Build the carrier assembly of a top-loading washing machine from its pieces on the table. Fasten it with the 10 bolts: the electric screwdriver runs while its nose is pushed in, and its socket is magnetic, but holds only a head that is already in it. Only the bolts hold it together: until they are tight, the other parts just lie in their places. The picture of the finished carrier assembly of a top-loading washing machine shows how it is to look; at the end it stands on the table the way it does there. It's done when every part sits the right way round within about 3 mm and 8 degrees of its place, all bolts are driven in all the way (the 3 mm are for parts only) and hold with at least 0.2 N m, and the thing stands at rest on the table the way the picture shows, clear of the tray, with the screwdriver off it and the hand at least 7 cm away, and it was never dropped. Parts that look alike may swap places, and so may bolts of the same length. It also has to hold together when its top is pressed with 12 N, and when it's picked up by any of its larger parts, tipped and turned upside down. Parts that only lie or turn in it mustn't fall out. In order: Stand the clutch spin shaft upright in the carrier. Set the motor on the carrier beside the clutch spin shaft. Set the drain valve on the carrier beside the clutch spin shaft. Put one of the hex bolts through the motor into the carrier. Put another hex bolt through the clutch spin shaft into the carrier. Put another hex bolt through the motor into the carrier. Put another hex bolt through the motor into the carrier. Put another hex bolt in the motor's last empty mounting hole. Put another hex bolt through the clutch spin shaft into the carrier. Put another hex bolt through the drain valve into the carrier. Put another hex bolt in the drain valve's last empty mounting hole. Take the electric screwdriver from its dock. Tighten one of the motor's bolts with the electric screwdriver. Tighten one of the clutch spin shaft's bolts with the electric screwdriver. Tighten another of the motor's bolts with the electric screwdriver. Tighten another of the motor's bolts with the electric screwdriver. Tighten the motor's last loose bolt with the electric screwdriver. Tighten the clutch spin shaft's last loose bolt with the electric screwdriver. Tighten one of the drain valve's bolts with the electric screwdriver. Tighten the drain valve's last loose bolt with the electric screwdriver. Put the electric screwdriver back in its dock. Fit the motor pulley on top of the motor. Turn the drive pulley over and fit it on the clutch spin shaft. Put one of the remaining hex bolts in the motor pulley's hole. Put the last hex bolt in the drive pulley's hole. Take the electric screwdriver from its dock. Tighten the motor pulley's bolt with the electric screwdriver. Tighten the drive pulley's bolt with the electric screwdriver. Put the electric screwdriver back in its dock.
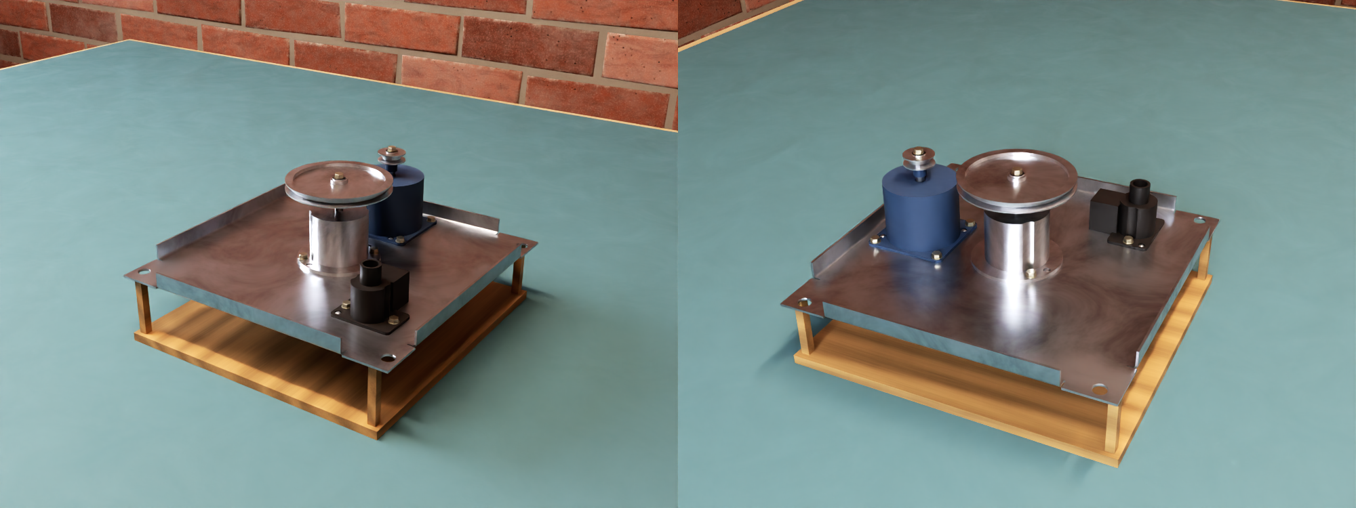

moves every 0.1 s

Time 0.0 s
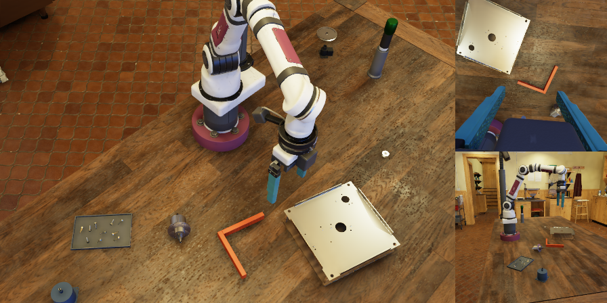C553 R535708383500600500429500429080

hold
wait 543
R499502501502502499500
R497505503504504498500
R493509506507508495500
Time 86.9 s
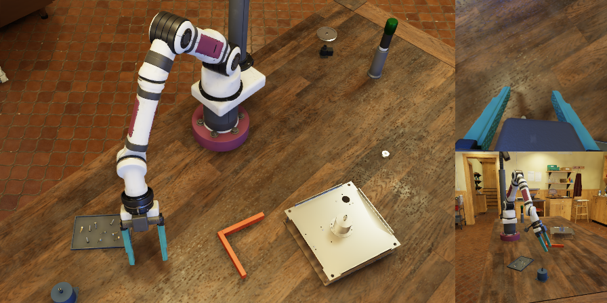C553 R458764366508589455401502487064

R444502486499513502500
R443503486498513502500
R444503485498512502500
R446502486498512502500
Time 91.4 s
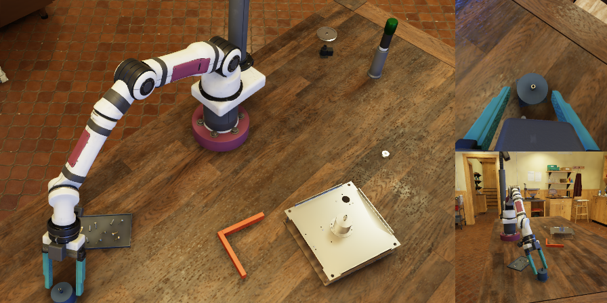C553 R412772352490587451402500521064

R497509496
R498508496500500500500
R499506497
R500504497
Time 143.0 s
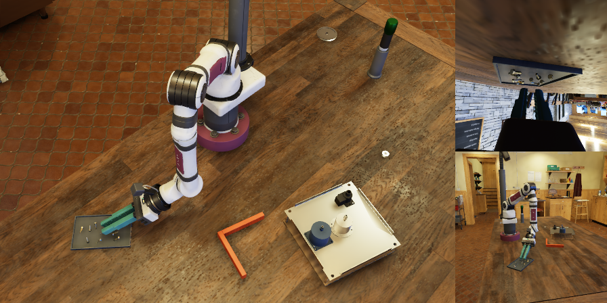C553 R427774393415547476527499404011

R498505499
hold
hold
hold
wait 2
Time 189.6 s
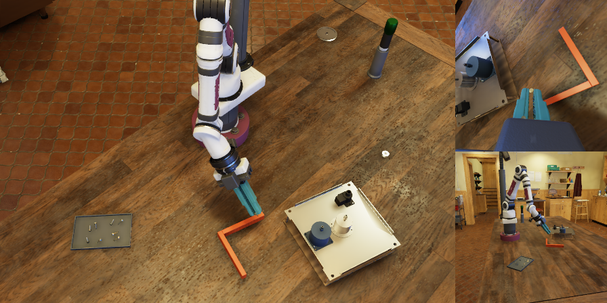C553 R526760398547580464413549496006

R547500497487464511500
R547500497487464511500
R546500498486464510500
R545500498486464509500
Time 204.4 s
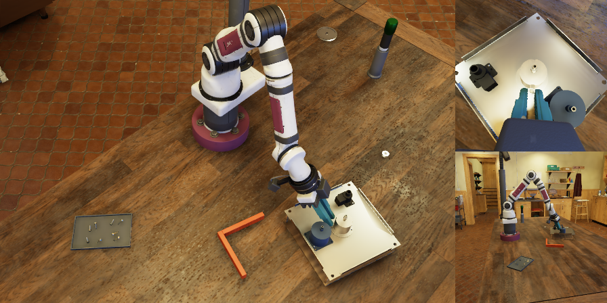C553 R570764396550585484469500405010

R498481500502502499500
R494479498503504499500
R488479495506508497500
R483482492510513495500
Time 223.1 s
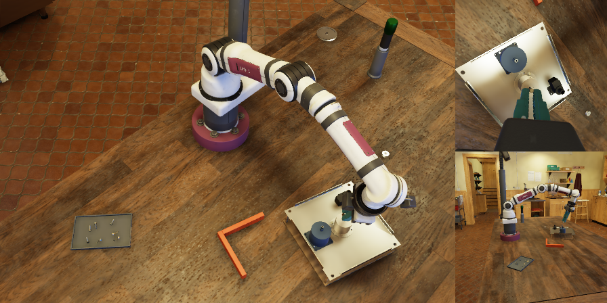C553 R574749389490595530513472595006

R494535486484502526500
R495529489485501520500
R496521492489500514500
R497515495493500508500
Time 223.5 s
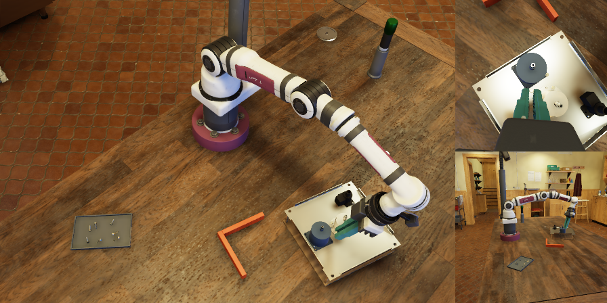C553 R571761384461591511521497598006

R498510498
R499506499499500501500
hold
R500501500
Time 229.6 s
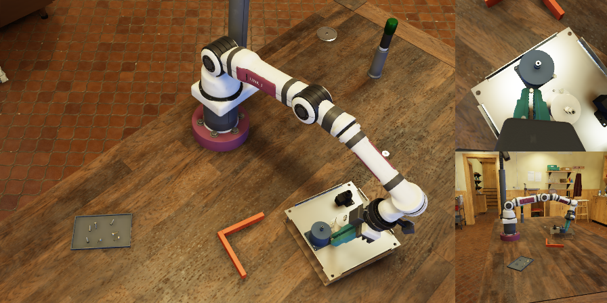C553 R570766383459591509521500598006

hold
hold
hold
hold
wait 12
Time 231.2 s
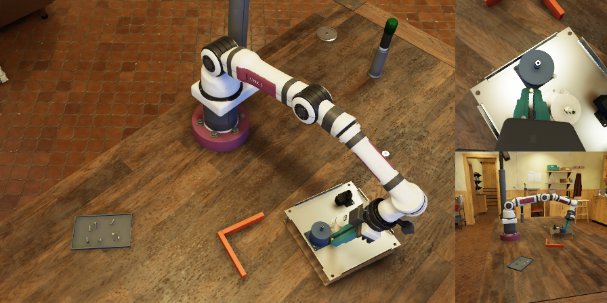C553 R570766383458591509521500598006

hold
hold
hold
hold
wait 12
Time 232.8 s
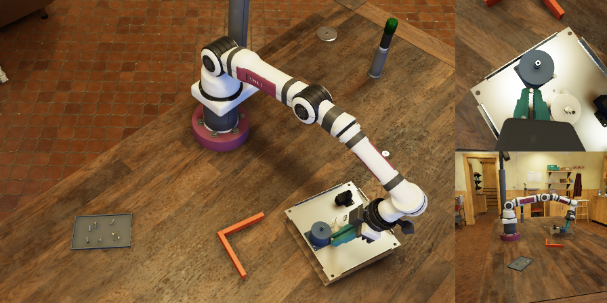C553 R570766383458591509521500598006

hold
hold
hold
hold
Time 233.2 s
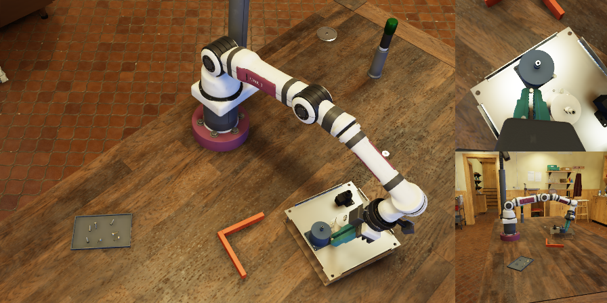C553 R570766383458591509521500598006

hold
hold
hold
hold
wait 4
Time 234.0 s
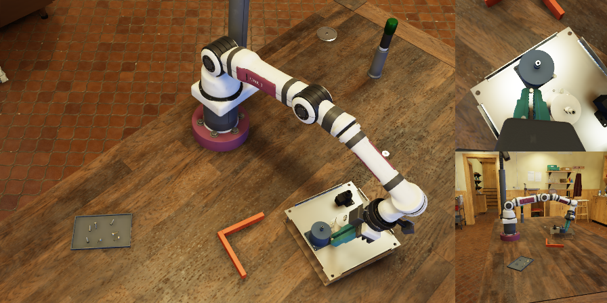C553 R570766383458591509521500598006

hold
hold
hold
hold
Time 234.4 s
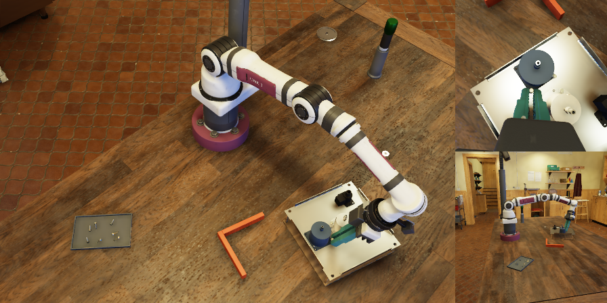C553 R570766383458591509521500598006

hold
hold
hold
hold
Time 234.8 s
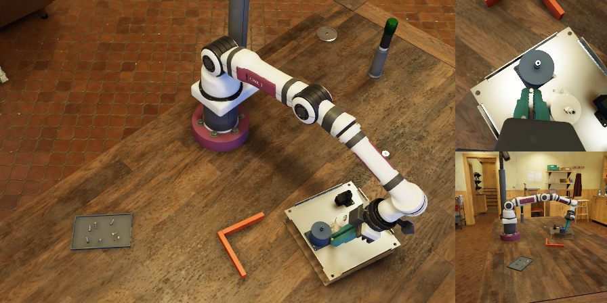C553 R570766383458591509521500598006

hold
hold
hold
hold
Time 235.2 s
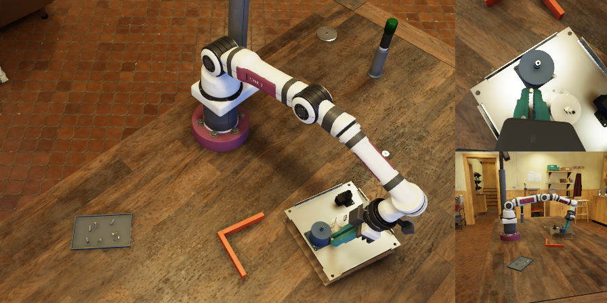C553 R570766383458591509521500598006

hold
hold
hold
hold
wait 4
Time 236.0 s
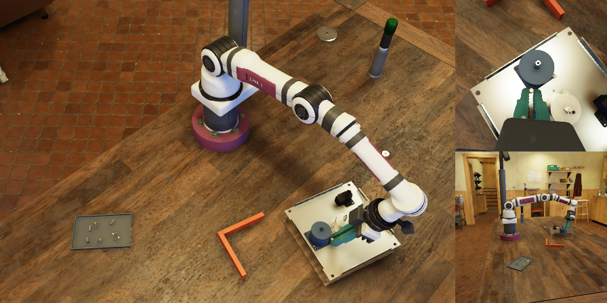C553 R570766383458591509521500598006

hold
hold
hold
hold
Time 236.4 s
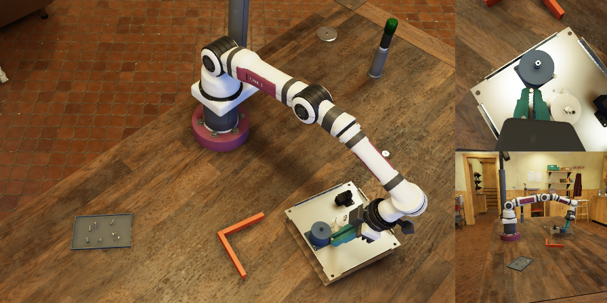C553 R570766383458591509521500598006

hold
hold
hold
hold
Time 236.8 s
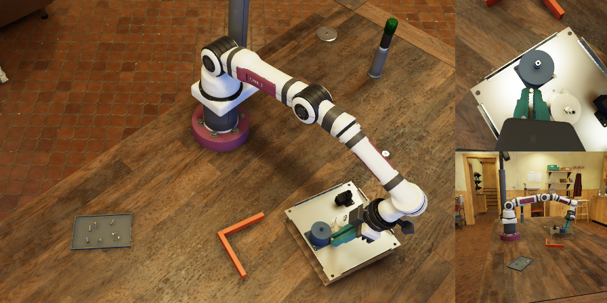C553 R570766383458591509521500598006

hold
hold
hold
hold
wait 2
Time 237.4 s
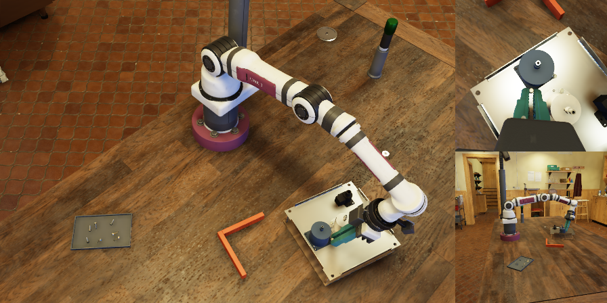C553 R570766383458591509521500598006

hold
hold
hold
hold
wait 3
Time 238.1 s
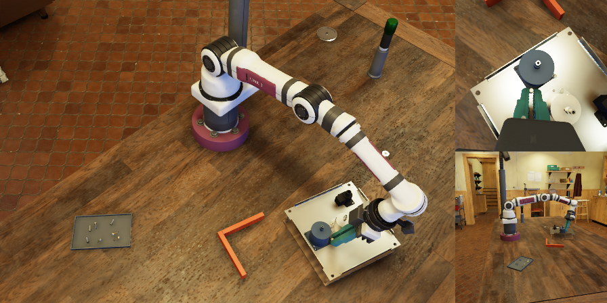C553 R570766383458591509521500598006

hold
hold
hold
hold
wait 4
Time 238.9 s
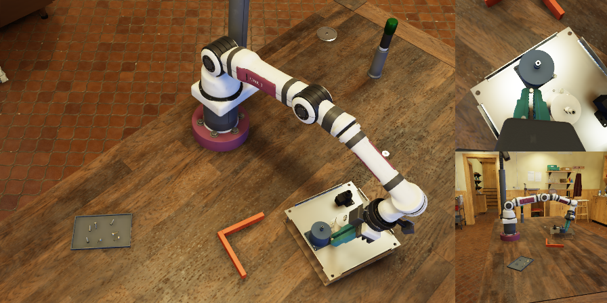C553 R570766383458591509521500598006

hold
hold
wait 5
R501502500
R501503500500500500504
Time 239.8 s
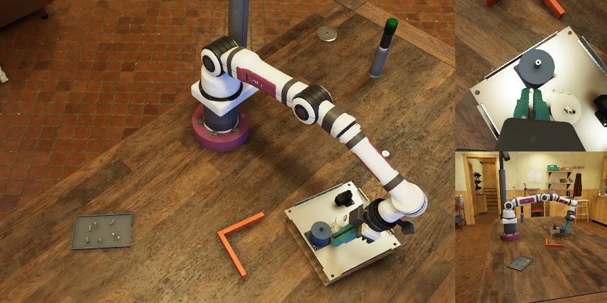C553 R570767383458590509521500598006

hold
R500501499
hold
R500500500
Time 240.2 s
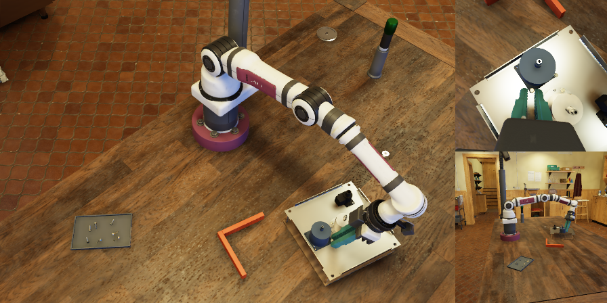C553 R570767383458590509521500598010

R500497500
R500493500
R500488500
R500484502
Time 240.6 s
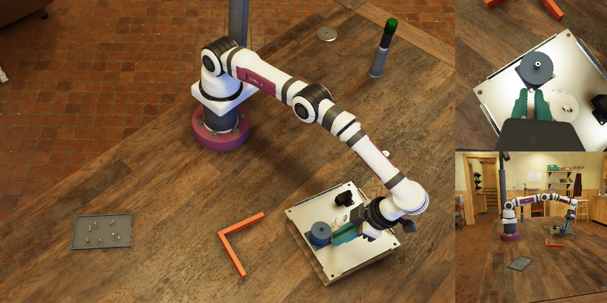C553 R570764383459591509521500598010

R498478504
R495474507500499500500
R488474508501497499500
R479477510502496499500
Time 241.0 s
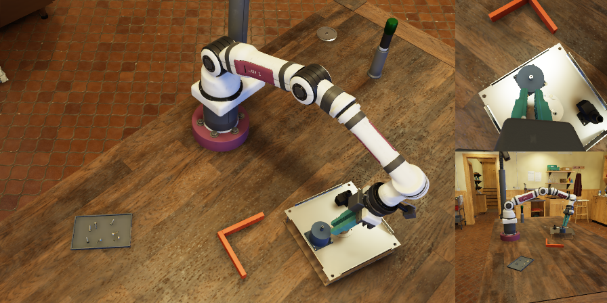C553 R568755385459591508519500598010

R469483510503493498500
R462491509504491497504
R456500507505489495500
R451505506505487495500
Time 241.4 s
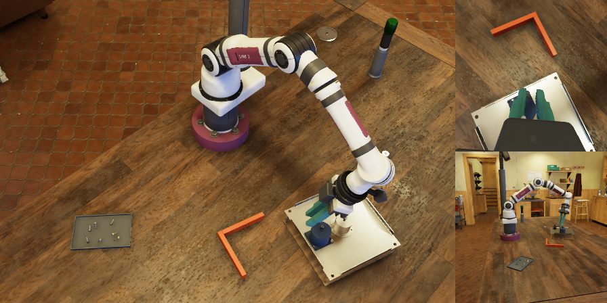C553 R553751389463593507506495600014

R449508504505486495500
R448508503505485495500
R448508504504485495500
R447507506504485495500
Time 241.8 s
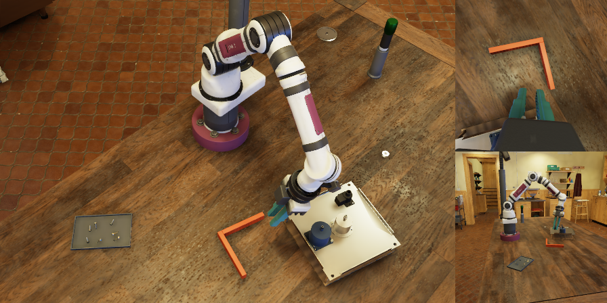C553 R529755391471595506482489598014

R447507506504485495500
R447508506504485496500
R447509505503485496500
R447509504503485496500
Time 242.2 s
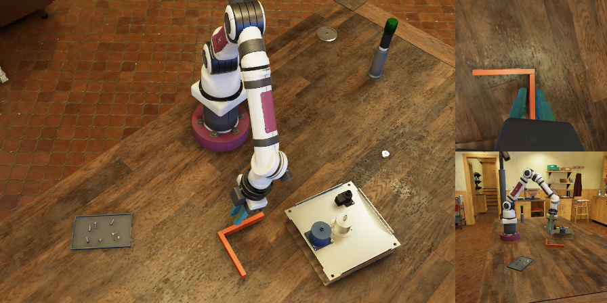C553 R507758393477597505460486591014

R447509504503484496500
R448509504503484496500
R448509504502484496500
R448508505502485496500
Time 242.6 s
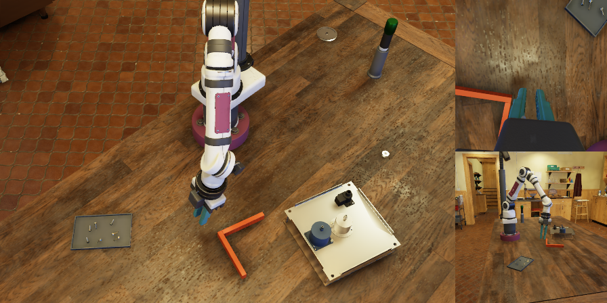C553 R486762394484599503440487579014

R447508505501484496500
R447509505501484496500
R448510504501484496500
R448510504501485496500
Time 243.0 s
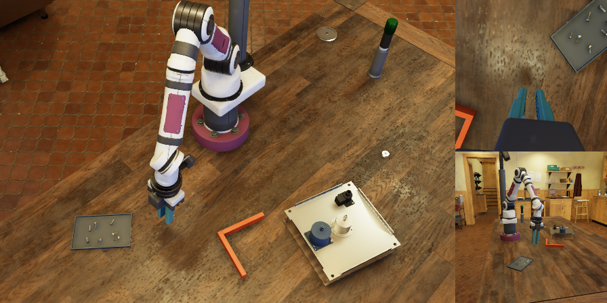C553 R464765396491600502423492563014

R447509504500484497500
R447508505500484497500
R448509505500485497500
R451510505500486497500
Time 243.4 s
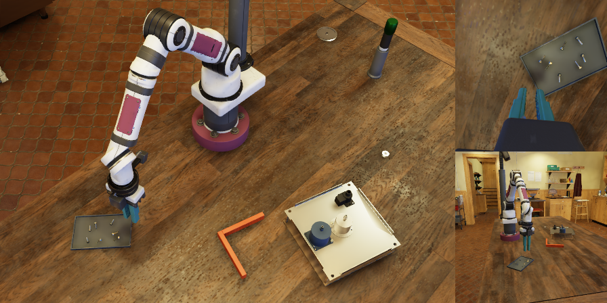C553 R443769398498600501411498545014

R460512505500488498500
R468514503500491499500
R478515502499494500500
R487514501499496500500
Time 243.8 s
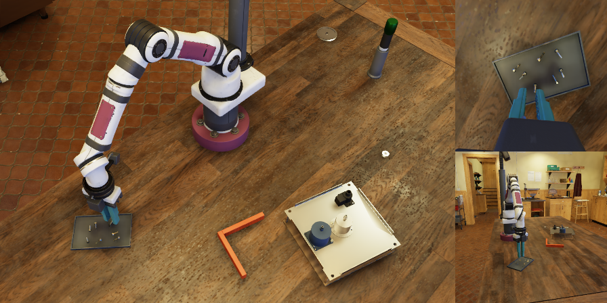C553 R432774399500600500406500534014

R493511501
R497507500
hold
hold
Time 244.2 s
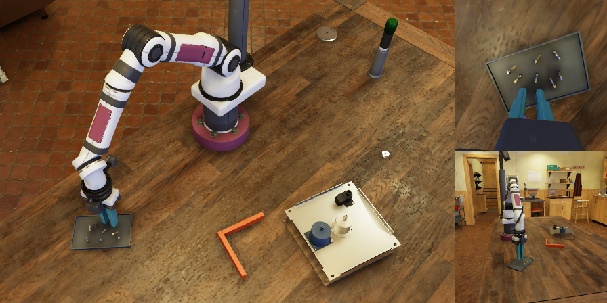C553 R431777400500600500405500533014

hold
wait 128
R498498498
R496496495
R495495493
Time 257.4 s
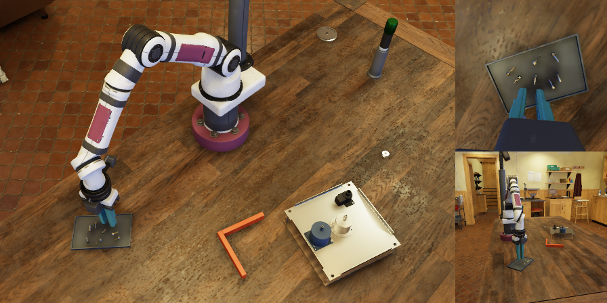C553 R430776399500600500405500533014

R494496491
R494497490500501500500
R494499490
R496503493499501500500
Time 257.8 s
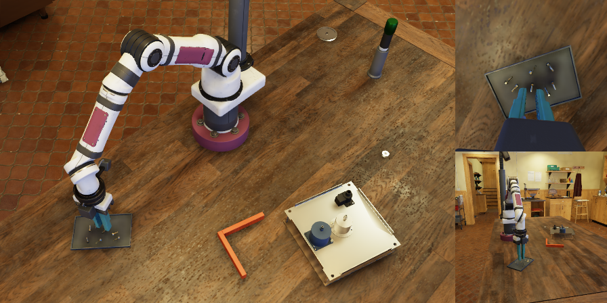C553 R427775395500600500406500533014

R498505496
R499505498
R499504499
R500502500
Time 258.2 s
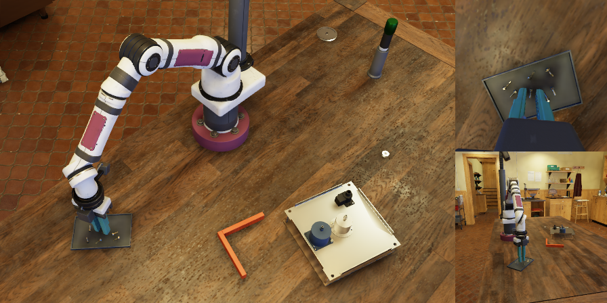C553 R427777394500600500406501534014

hold
R500500500
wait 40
R500501500500501500500
R499503499500503500500
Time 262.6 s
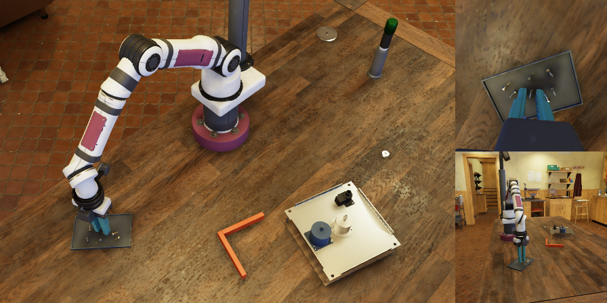C553 R427777394500600499406501534014

R499505499500504501500
R500506499500503501500
R501505499
R501503500500501500500
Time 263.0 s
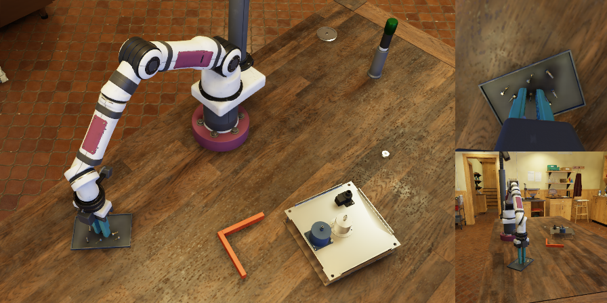C553 R427779393499600499408500538014

hold
R500501500
R500500500500500500495
R500500500
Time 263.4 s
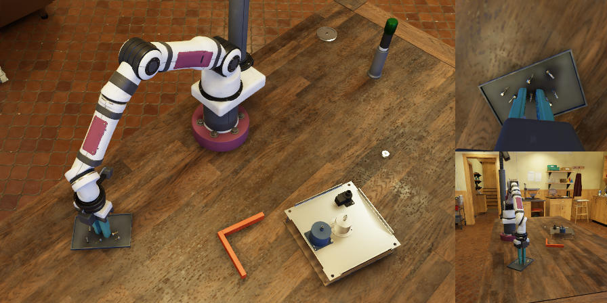C553 R427780393499600499408500539010

R500500500500500500497
hold
R500500500500500500497
hold
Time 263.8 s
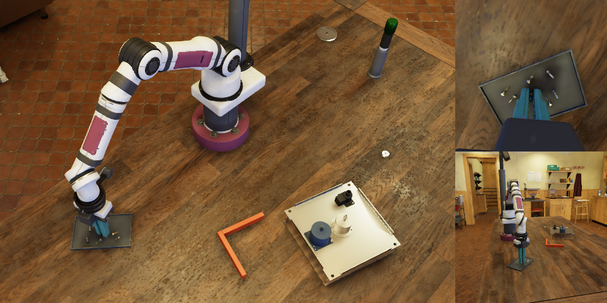C553 R427780393499600500408500539006

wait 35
R500499500
R500496500
R502493500
R507491501500501500500
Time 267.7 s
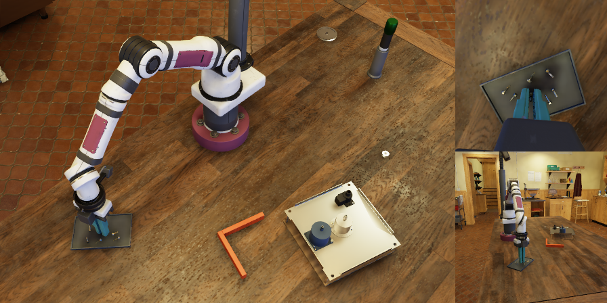C553 R427778393499600499408500539006

R515490502500502500500
R524489503500504500500
R534490503500505499500
R544492504500506499500
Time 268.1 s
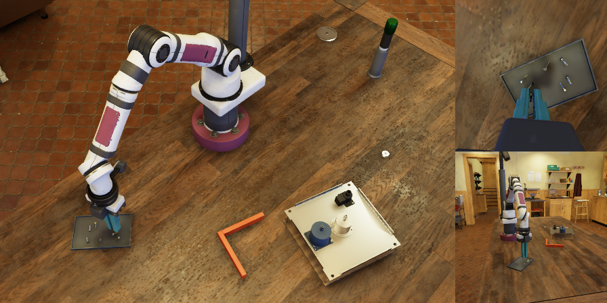C553 R437774394499600499410500543006

R551494504501507499500
R555496504501508499500
R556496503500508499500
R555495503500508499500
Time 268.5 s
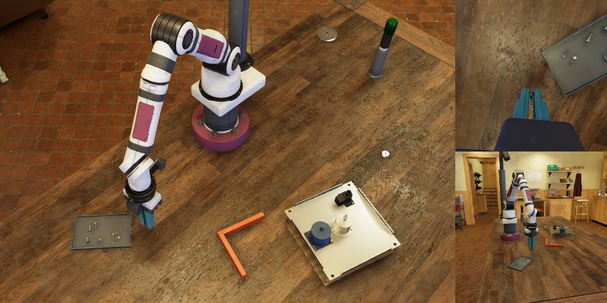C553 R459772396499600499415499553006

R554495504500508499500
R555495504500508499500
R555496504500508498500
R556496504501508498500
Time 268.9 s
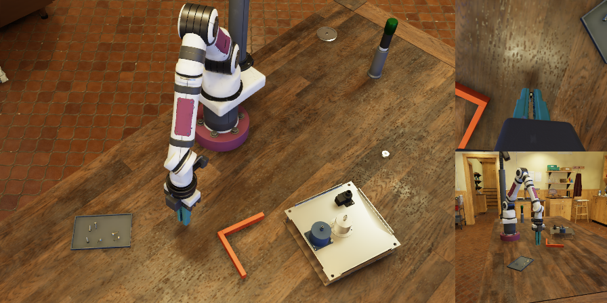C553 R481770398498600499422499562006

R556497505501508498500
R555496506500508498500
R555496506500508498500
R556496505500508498500
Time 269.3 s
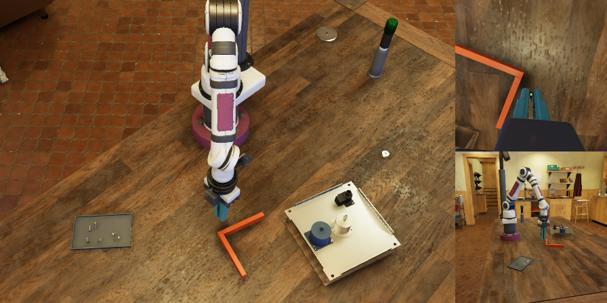C553 R504768400498600500430499571006

R556496504500508498500
R555496504500508498500
R555495504500507498500
R556495505501507498500
